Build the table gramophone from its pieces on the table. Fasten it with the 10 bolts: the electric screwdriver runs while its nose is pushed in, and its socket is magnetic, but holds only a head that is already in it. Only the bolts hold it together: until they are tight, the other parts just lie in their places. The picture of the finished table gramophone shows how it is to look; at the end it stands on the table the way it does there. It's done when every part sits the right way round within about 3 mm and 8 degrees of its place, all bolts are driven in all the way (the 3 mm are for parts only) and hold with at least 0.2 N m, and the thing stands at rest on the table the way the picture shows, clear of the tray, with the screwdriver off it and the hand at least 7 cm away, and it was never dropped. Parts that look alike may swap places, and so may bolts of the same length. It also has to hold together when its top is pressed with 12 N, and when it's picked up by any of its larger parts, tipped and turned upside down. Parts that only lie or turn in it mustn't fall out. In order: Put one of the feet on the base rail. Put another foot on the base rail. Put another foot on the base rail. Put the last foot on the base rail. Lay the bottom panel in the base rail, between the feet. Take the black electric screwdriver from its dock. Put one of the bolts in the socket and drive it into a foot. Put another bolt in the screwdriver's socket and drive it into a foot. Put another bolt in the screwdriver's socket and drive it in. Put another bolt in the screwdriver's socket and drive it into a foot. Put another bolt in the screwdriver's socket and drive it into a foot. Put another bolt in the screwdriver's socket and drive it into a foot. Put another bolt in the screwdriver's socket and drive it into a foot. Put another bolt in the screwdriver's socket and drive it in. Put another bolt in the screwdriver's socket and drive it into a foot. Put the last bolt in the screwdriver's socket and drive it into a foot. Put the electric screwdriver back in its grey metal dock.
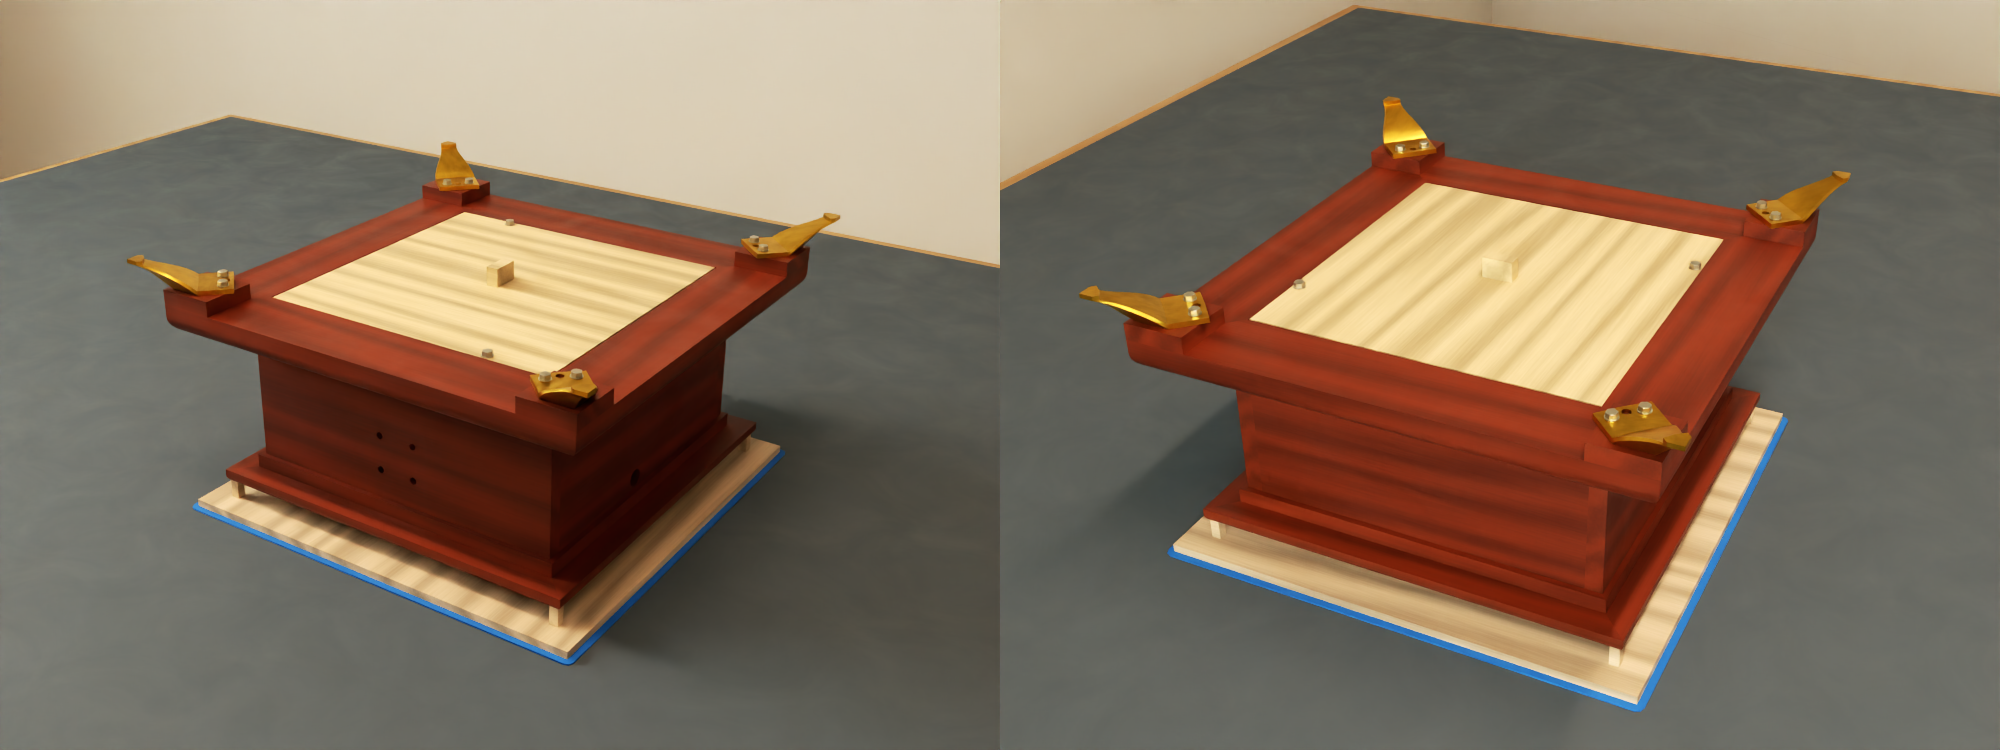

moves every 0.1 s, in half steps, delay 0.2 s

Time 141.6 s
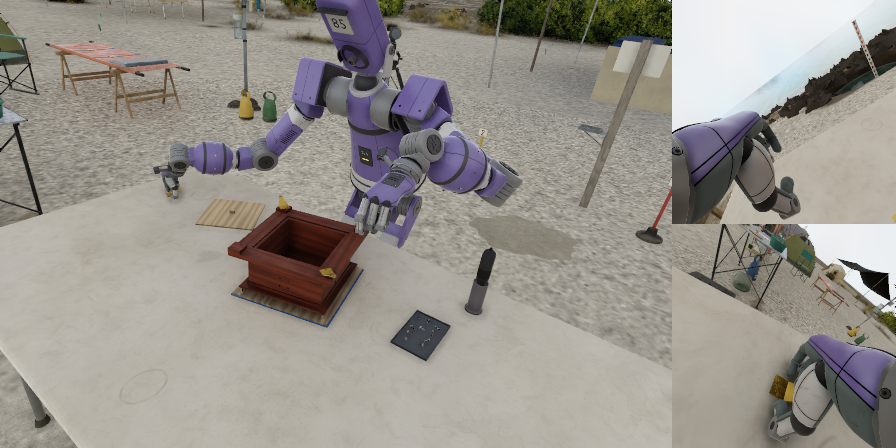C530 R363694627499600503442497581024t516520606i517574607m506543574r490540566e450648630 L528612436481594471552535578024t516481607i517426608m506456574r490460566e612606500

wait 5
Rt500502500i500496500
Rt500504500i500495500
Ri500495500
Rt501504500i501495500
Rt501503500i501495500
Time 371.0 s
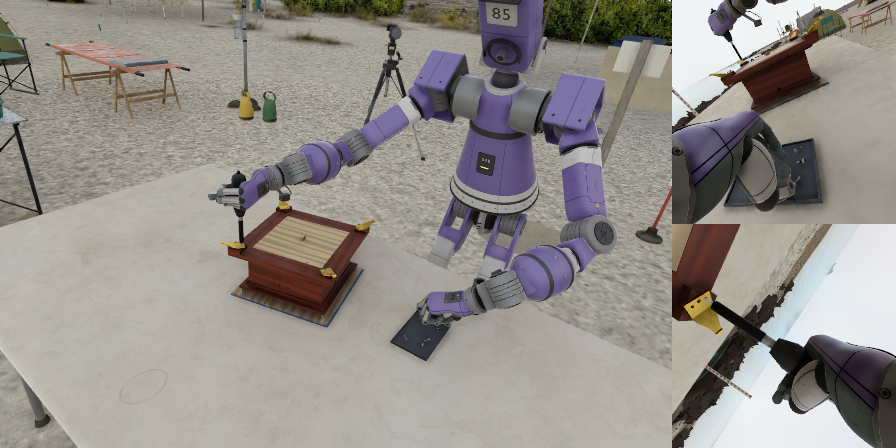C530 R440621485401510498503508400000t512550618i520532617m507541573r490538570e526615572 L579687461492598520596513475003t518466607i518440608m507457574r490460566e667628479

R495496497
R498498496
R502502497
R504502498
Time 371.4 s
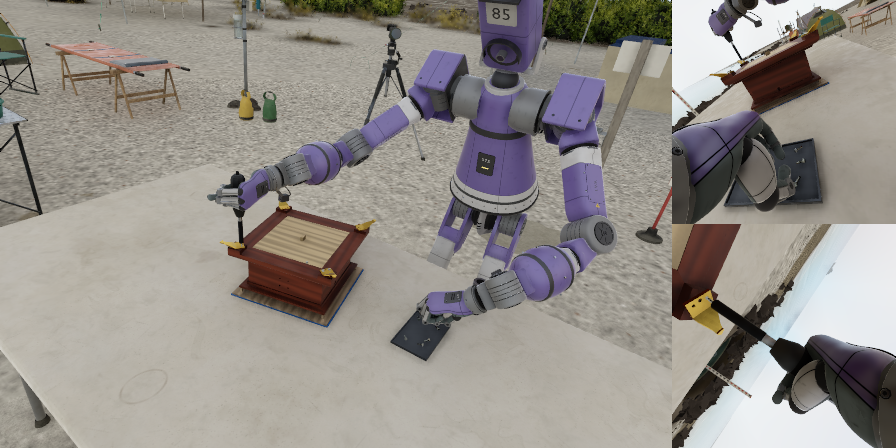C530 R440622485400510498503508400000t512550618i520532617m507541573r490538571e526616572 L579686461492598520596513475003t518466607i518440608m507457574r490460566e667628479

R504502500
R505502503
R503502506
R500502504
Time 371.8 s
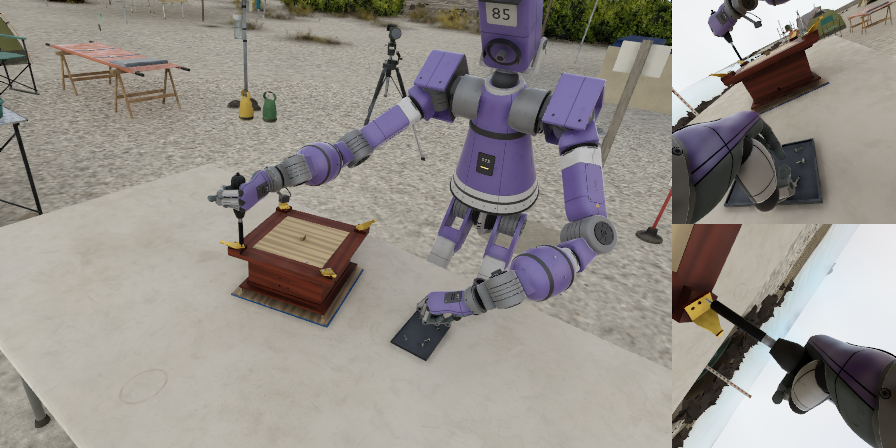C530 R440622484400509497503508400000t512550618i520532617m507541573r490538571e527616571 L579686461492598520596513475003t518466607i518440608m507457574r490460566e667628479

R496502502
R495504501
R498502499
R501504498
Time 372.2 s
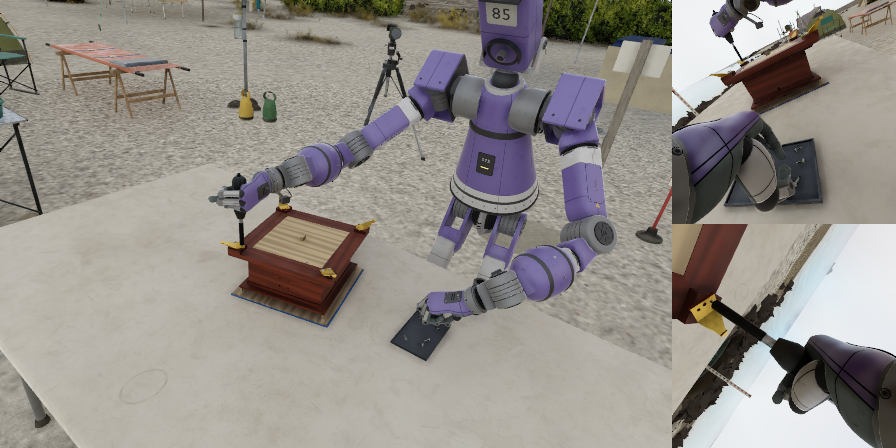C530 R440623485400509498503508400000t512550618i520532617m507541573r490538571e527617572 L579686461492598520596513475003t518466607i518440608m507457574r490460566e667628479

hold
hold
R498502499
hold
hold
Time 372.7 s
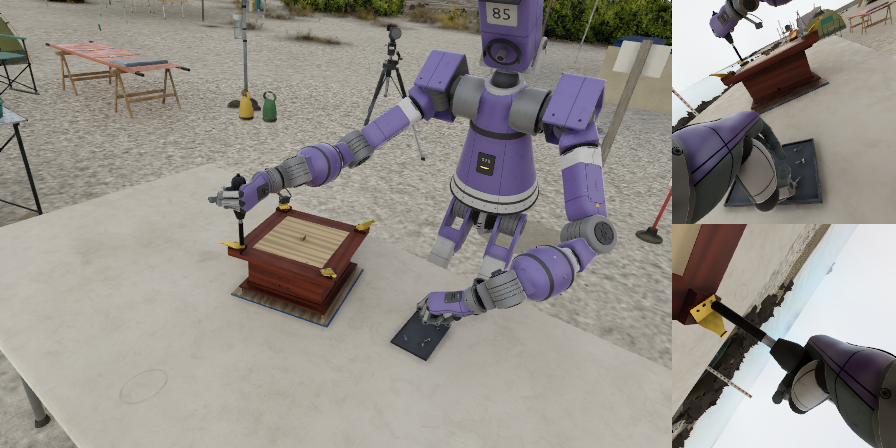C530 R440623485401510498503508400000t512550618i520532617m507541573r490538571e527616572 L580686461492598520596513475003t518466607i518440608m507457574r490460566e667628479

hold
Re510510494
R500504500
R502508501
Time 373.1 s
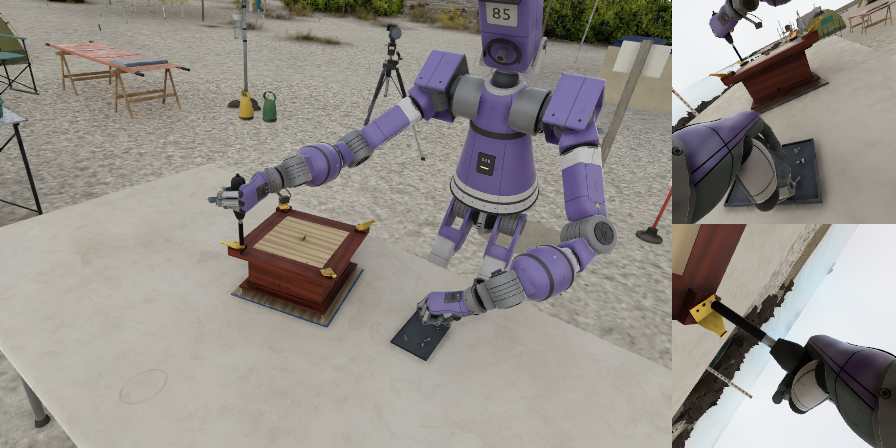C530 R440623484401510498503508400000t512550618i520532617m507541573r490538571e527616571 L579686461492598520596513475003t518466607i518440608m507457574r490460566e667628479

R500510500
R500512500
R500512500
R500512500
